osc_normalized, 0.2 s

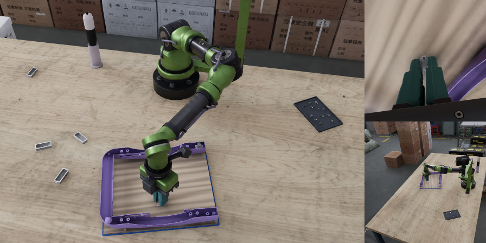R 514 59 29, 1 1 -100, 50 87 1, 10. Camera 1114 230 961, -69 -13 -71, -18 98 0

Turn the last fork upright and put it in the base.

[0.000, 0.000, 0.012, 0.000, 0.000, 0.000, 0.84]
